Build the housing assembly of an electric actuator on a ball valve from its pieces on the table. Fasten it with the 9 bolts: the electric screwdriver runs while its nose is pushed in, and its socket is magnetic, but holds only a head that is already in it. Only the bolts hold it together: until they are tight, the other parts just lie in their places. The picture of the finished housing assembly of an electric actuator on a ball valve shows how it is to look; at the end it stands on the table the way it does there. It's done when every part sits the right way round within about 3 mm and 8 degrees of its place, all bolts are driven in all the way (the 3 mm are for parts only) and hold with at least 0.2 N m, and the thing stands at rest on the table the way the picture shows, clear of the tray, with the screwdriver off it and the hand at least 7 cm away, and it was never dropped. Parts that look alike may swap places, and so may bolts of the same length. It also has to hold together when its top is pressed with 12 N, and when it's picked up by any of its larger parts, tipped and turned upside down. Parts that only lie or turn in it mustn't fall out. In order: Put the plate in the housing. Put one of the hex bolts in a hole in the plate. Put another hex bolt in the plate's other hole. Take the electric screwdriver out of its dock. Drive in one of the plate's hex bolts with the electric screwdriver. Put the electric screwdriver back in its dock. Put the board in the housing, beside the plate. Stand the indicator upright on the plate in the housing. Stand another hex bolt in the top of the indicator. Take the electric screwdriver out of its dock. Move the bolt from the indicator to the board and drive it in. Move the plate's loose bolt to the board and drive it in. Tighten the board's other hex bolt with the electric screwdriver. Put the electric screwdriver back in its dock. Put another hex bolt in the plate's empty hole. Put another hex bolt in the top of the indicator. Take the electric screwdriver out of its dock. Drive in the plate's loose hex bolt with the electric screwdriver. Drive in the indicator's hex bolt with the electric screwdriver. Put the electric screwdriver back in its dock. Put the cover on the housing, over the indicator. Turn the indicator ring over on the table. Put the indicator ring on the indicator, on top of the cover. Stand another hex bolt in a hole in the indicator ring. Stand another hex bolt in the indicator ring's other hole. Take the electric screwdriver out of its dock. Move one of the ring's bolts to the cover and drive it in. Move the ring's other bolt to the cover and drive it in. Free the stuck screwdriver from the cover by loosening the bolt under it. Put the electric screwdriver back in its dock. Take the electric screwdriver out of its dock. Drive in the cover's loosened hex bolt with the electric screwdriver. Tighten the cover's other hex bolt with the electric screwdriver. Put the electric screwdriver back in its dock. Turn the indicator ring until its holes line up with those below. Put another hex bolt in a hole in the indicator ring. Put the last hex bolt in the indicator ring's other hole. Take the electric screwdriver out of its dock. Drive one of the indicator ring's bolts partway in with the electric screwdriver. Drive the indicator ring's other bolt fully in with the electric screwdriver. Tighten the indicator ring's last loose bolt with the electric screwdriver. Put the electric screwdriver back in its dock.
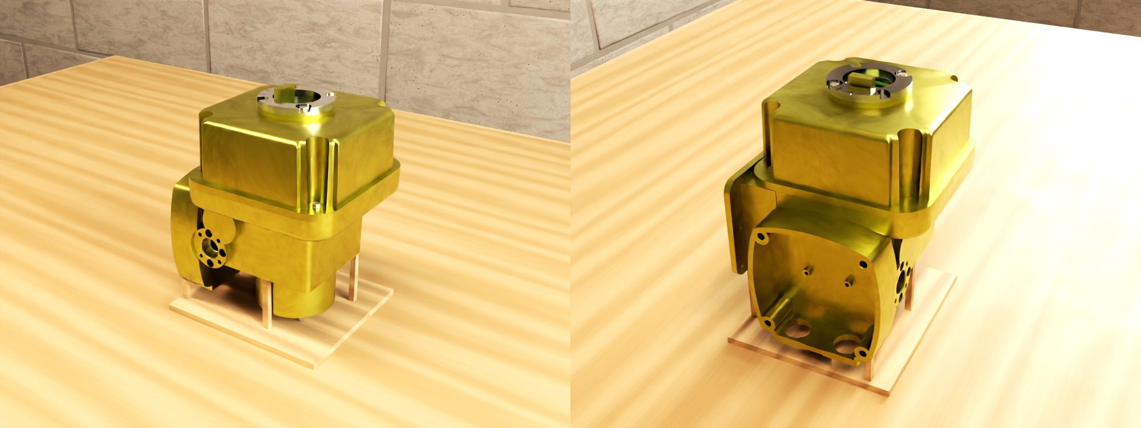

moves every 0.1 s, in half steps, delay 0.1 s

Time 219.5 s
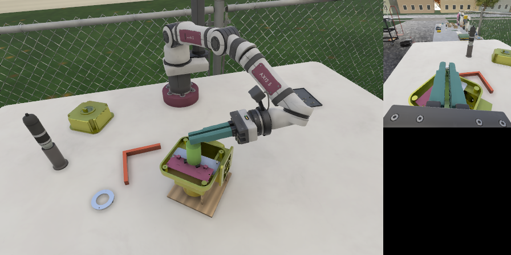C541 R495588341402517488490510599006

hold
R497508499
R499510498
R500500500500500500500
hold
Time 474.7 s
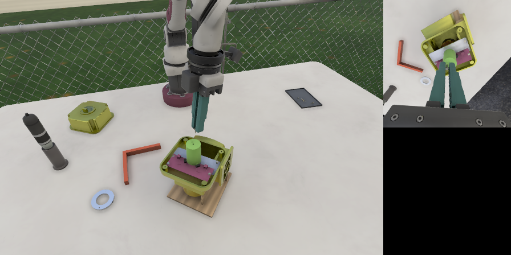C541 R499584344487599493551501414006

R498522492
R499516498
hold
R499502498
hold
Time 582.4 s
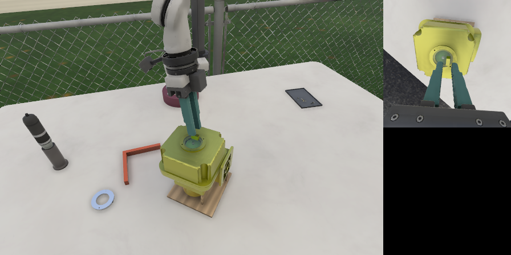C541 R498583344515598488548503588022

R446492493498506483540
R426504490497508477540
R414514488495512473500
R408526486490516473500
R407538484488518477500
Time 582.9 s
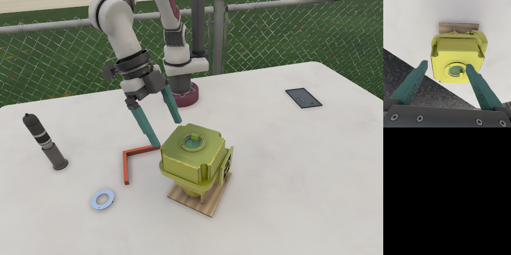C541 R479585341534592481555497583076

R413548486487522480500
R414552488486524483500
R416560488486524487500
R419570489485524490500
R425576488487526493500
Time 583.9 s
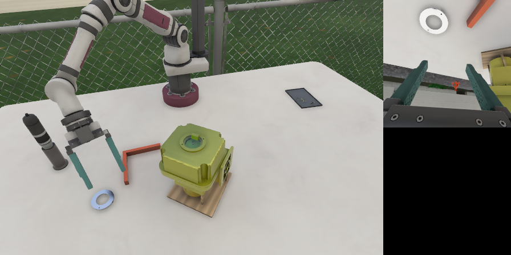C541 R438620334535577446585498553076

R461564491496516502500
R477552494498512501500
R489536497
R496522500
R498510501
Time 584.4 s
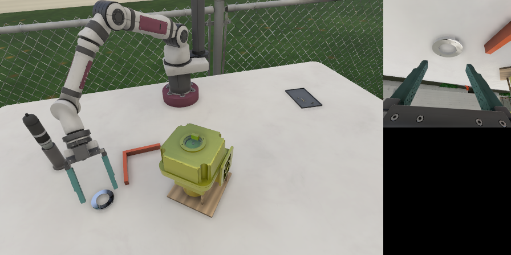C541 R432632333530576442589499545076

hold
hold
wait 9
R500502500
R498506501
R496514502
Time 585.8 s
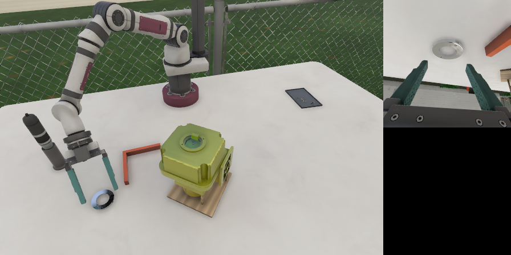C541 R432632333530576442589499545076

R495520503
R495524503
R496522502
R499518503
R501512502498500501500
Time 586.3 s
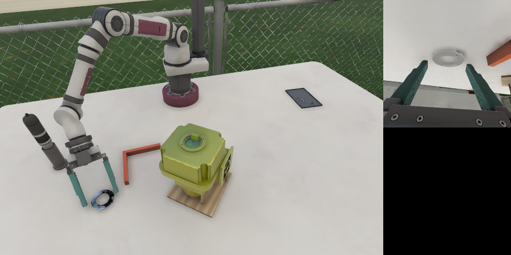C541 R431638334530576442589499545076

R500508500
hold
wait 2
R500500500500500500484
hold
hold
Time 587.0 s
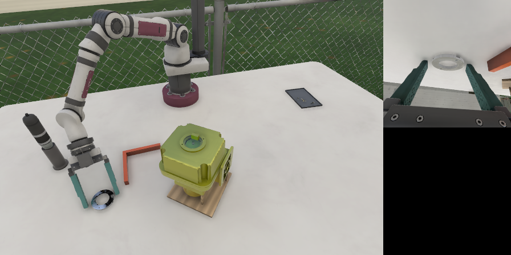C541 R431639334530576442589500545076

hold
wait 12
R500498500
R500492500
R499486503502502499500
R498478508502504495500
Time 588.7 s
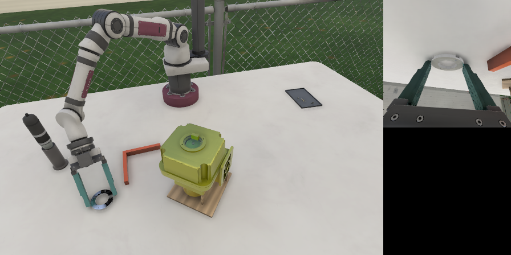C541 R431638334530576442589500545063

R496472518505508488500
R497472531510518476500
R495476541517526464500
R494482549523534454500
R494486549526538447500
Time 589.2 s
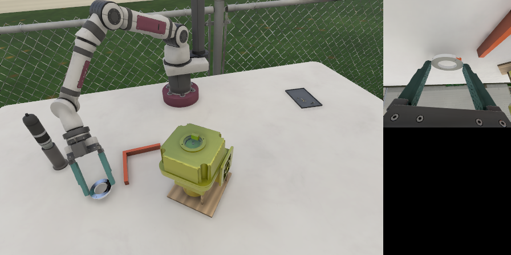C541 R429632341536574444593478530063

R495486546527540445500
R496486543531540444500
R497486540533540443500
R498486538534540445500
R497488533534538445500
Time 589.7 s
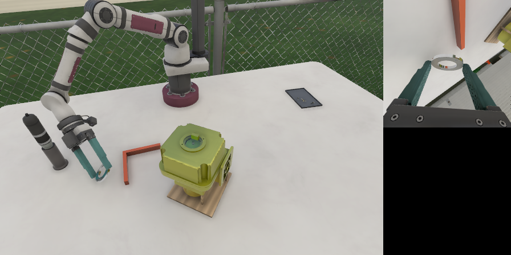C541 R428628352551567447573433486063

R497490531537536446500
R495492532538536445500
R497494531539536447500
R497498529540534449500
R496500527540532449500
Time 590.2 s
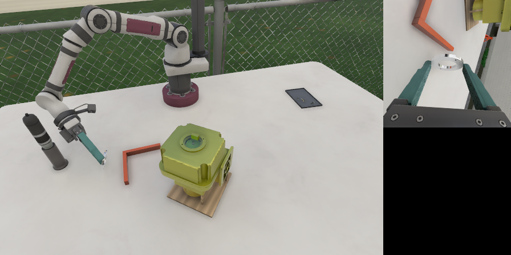C541 R427626361564557449524422443063

R496504527542532448500
R498506526542530448500
R498508526542528448500
R498510526545528448500
R497512524545528448500
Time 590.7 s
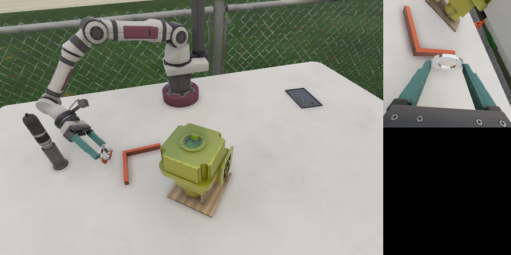C541 R426627368575543450473450417063

R496512522544526451500
R497514520538520457500
R497518515530516468500
R497520511519510481500
R498520508513506495500
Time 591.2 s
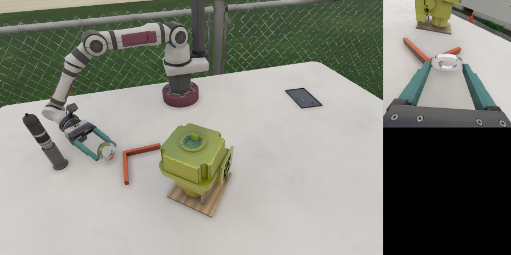C541 R425631373579532448446496416063

R495518507513502511500
R492514507518500524500
R489510508524500537500
R487510509529500546500
R485510510531500549500
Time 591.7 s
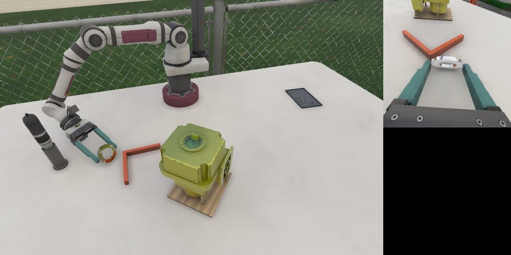C541 R423635375570554453445500417063

R484510509534498550497
R486510508534498550500
R488512507534500550500
R492512507534500550500
R493510504531500549500
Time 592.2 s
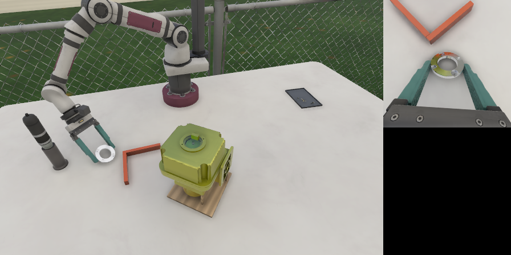C541 R420638377538589476445501417063

R493508504528498544500
R496506500523498533500
R497506499515500524500
R500504500508500514500
R500502500504500507500
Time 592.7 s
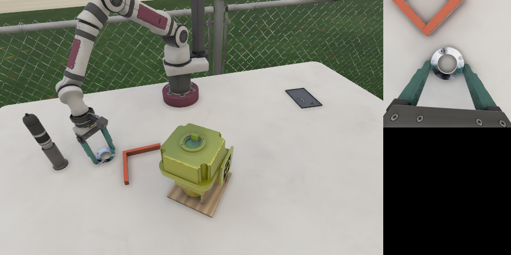C541 R419640378508600495445500417063

hold
hold
hold
R500502500499500498513
hold
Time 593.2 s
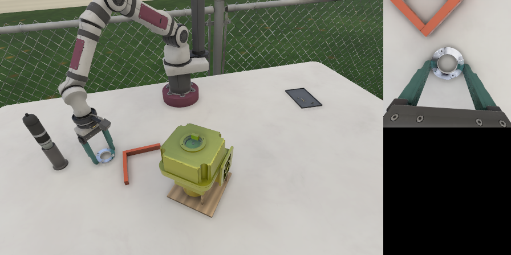C541 R419640378506600496445500417063

hold
hold
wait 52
R500500500
R501494502
R501486502503502501500
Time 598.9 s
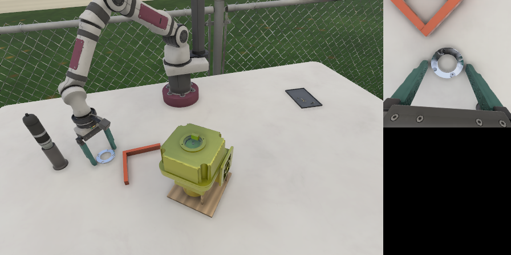C541 R419640378506600496445500417076

R500476500505504502500
R502468499508510507500
R504464498513520511500
R503468496516526516500
R501478497518528520500
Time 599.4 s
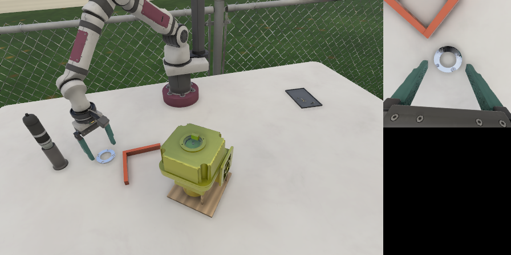C541 R419632378499600504434502425076

R502492499515524519500
R502506499509516513500
R501512497505510509500
R500514500
R501512502
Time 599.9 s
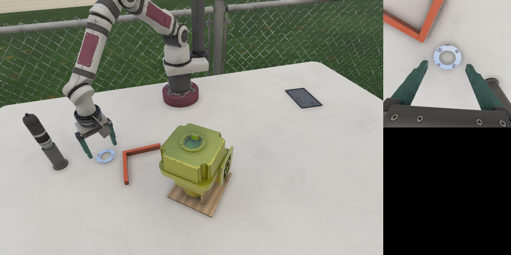C541 R420633378489598513424500435076

hold
hold
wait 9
R500502500
R500506500
R500512500
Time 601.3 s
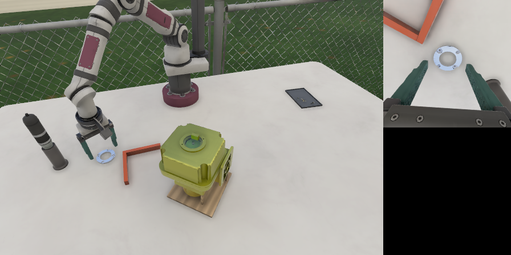C541 R420634378489599513425500434076

R500520500
R500524500
R500522500
R500518500
R500512500
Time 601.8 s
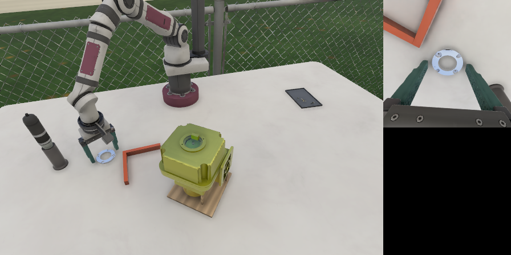C541 R420639378489598513424501434076

hold
R500502500
hold
R500502500500500500483
hold
hold
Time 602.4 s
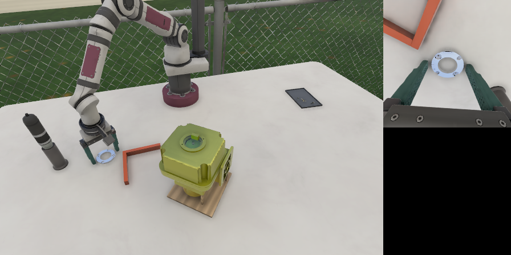C541 R420640378489598513424500434066

hold
hold
R500502500502500499495
hold
hold
hold
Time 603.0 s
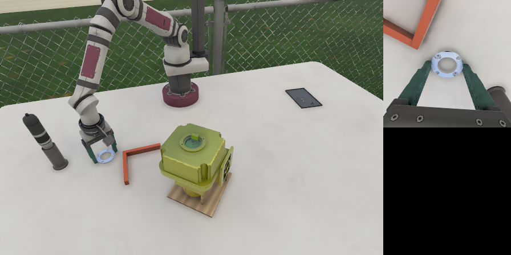C541 R420640378489598514424500435063

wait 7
R500500500
R500494500
R502480499
R505462497
R514444492500496500500
R527430487503494501500
R543420479504492503500
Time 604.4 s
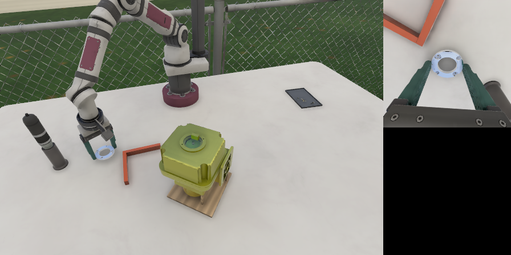C541 R422631377488598513426500433063

R555418472504490503500
R563418468504488503500
R569418467505488502500
R571422466505488502500
R573428463503486501500
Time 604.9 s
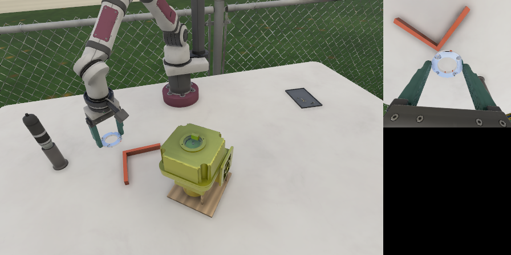C541 R437609369484598515433500426063

R575430462501488502500
R578430463501488502500
R584434461503488501500
R589438459502488499500
R591444458500490500500
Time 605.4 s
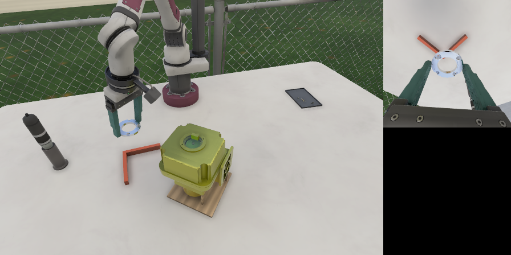C541 R458591360480597515442501419063

R593448457497490499500
R592456455498490496500
R595464453497490495500
R595478453497492495500
R587494455494492494500
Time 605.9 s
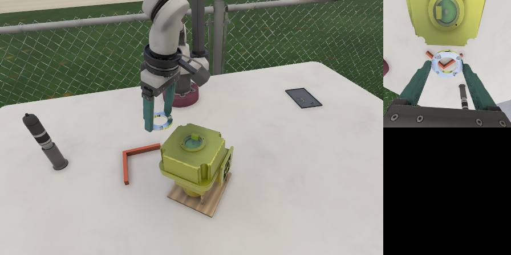C541 R482580349481597512449500414063

R573510463494494494500
R552524474497496495500
R532528483498496496500
R514524492
R505512497
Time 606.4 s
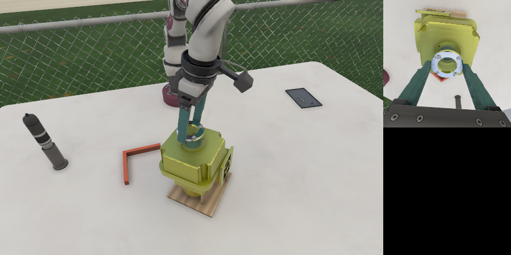C541 R496584342484598509453500412063

R502504499
R500500500
hold
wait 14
R501502502
R501504502
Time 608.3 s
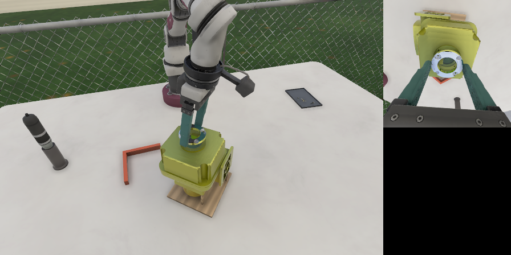C541 R497585342484598508453500412063

R501506502
R499508503
R499510503498500501500
R501512502
R500512500
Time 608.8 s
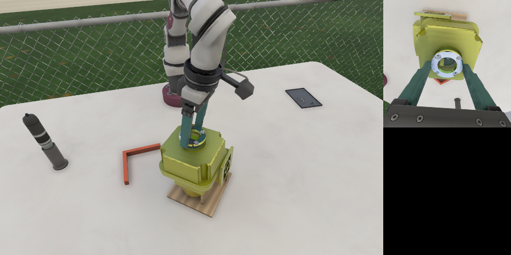C541 R497587343483598508453499411063

R500510500
R500510500
R500508500
R499506498
hold
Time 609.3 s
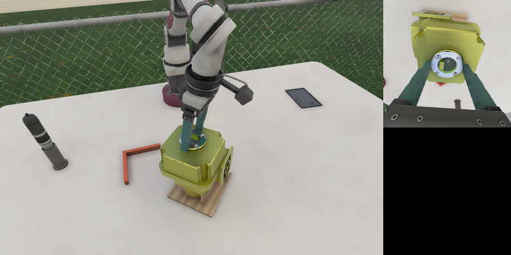C541 R497590343483598508453499412063

R500502500
R500502500
hold
R499502498
hold
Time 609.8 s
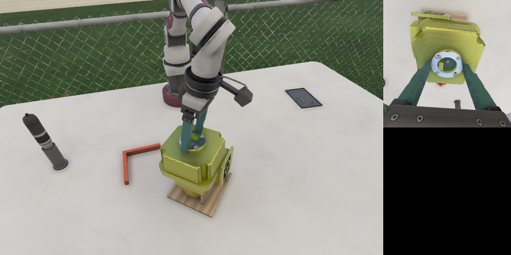C541 R497590342484598508453499411063

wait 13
R499502498500500500514
R499502498500500500509
hold
hold
hold
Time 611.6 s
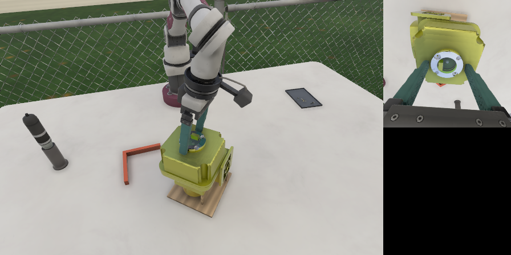C541 R496590342484598508453500412072

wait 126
R503496501
R503490501
R500482500
R501476502500500500460
R512474509502494495460
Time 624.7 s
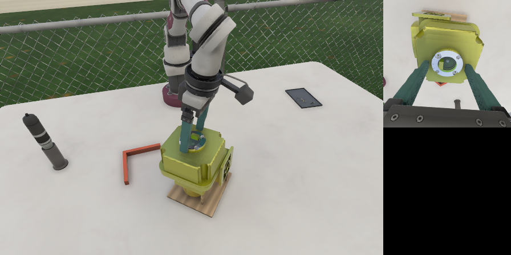C541 R497588342484598508453499412072

R528476519505486488460
R549484535510474481460
R566494551513464473463
R580506564515456465500
R589514572517454459500
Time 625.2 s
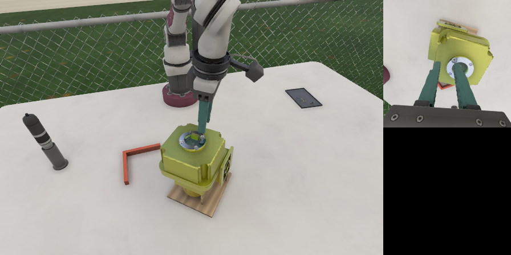C541 R508584351497599512474511404012

R593522575517456459500
R592524573516458457500
R592526573516462457500
R592528573514466458500
R594528572512470459500
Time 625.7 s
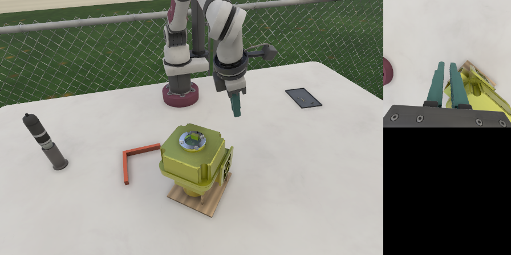C541 R532590370525592529518525405010

R594528572512474459500
R591530571512478459500
R589532572510480460500
R589532572510484463500
R589532572508488464500
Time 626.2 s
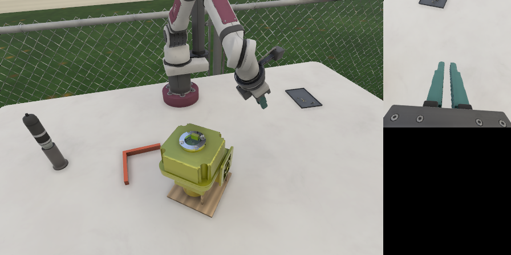C541 R556597388546577544547522414010

R588534571507492467500
R587534569508494468500
R587534569507496471500
R586532567504500473500
R585532565503504476500
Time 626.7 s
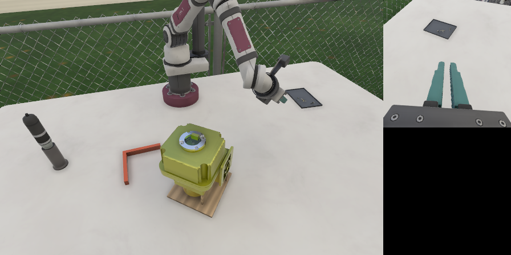C541 R579606407561559552557512419010

R584534563505506479500
R585536565504506482500
R584536563501508486500
R583536564499510489500
R583536564498512492500
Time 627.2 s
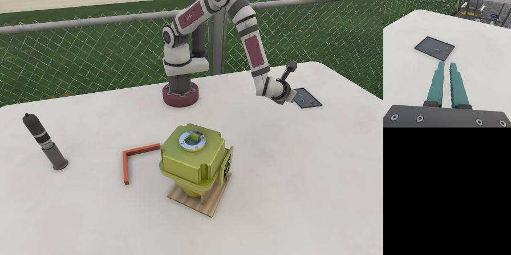C541 R601615423572548550555505416010

R583538562497512495500
R582542560496512497500
R579544557496512500500
R570542553495512503500
R554540541495510503500
